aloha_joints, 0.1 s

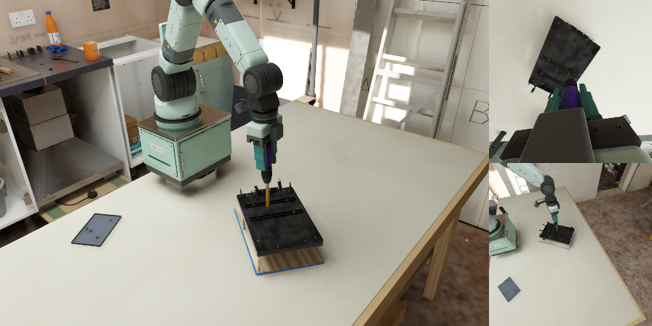R joints 15 26 5 107 -1 47 -15, 453 -114 276, 2 2 -100, 9 -100 -2, 35. Camera 1074 -875 838, -59 64 -50, 75 66 -3
[0.263, 0.457, 0.086, 1.862, -0.012, 0.814, -0.262, 0.37]

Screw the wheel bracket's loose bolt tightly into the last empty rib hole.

[0.260, 0.422, 0.070, 1.940, -0.021, 0.789, -0.238, 0.26]
